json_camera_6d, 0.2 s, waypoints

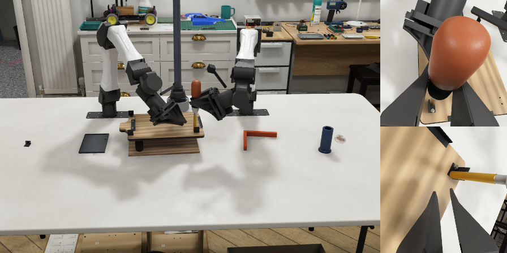R -27 -18 1656, 65 75 9, 60 -44 -67, 16. L 10 -92 1598, -89 35 30, 11 -46 88, 29. Camera 835, 0 -90 -44
{"right": {"position": [-0.027, -0.018, 1.656], "rotation": [0.468, -0.488, 0.737, 0.599, -0.438, -0.670], "gripper": 0.016}, "left": {"position": [0.010, -0.092, 1.598], "rotation": [-0.449, -0.816, -0.363, 0.114, -0.456, 0.883], "gripper": 0.029}}

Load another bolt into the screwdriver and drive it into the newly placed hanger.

{"right": {"position": [-0.027, -0.018, 1.655], "rotation": [0.469, -0.488, 0.736, 0.598, -0.438, -0.672], "gripper": 0.016}, "left": {"position": [0.010, -0.091, 1.598], "rotation": [-0.450, -0.815, -0.365, 0.114, -0.458, 0.882], "gripper": 0.019}}
